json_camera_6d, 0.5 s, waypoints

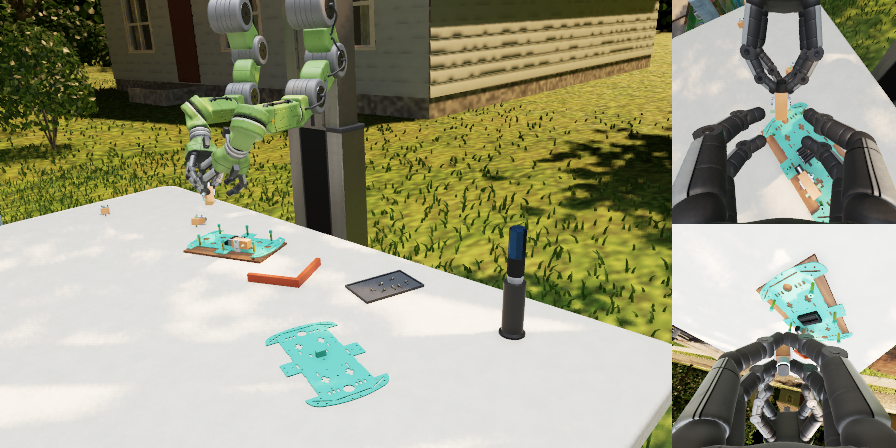R -357 -100 1538, 19 91 -38, 86 3 51, 0, tips 18 -5 146, 18 5 146, -18 11 146, -18 -13 146. L -309 -101 1464, -44 52 73, 86 3 50, 42, tips 18 29 147, 18 -29 147, -18 -29 147, -18 30 147. Base. Camera 550, -5 -94 -33
{"right": {"position": [-0.357, -0.100, 1.538], "rotation": [-0.470, 0.422, 0.775, 0.861, 0.026, 0.509], "gripper": 0.000, "thumb": [0.018, -0.005, 0.146], "index": [0.018, 0.005, 0.146], "middle": [-0.018, 0.011, 0.146], "ring": [-0.018, -0.013, 0.146]}, "left": {"position": [-0.309, -0.101, 1.464], "rotation": [-0.242, -0.851, 0.465, 0.863, 0.030, 0.504], "gripper": 0.042, "thumb": [0.018, 0.029, 0.147], "index": [0.018, -0.029, 0.147], "middle": [-0.018, -0.029, 0.147], "ring": [-0.018, 0.030, 0.147]}, "base": [0.000, 0.000, 0.000]}

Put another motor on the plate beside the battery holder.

{"right": {"position": [-0.357, -0.101, 1.538], "rotation": [-0.471, 0.422, 0.775, 0.861, 0.026, 0.509], "gripper": 0.000, "thumb": [0.018, 0.009, 0.139], "index": [0.018, -0.017, 0.134], "middle": [-0.018, -0.011, 0.135], "ring": [-0.018, 0.008, 0.135]}, "left": {"position": [-0.342, -0.076, 1.507], "rotation": [-0.243, -0.852, 0.463, 0.864, 0.027, 0.503], "gripper": 0.041, "thumb": [0.018, 0.029, 0.147], "index": [0.018, -0.029, 0.147], "middle": [-0.018, -0.029, 0.147], "ring": [-0.018, 0.030, 0.147]}, "base": [0.000, 0.000, 0.000]}
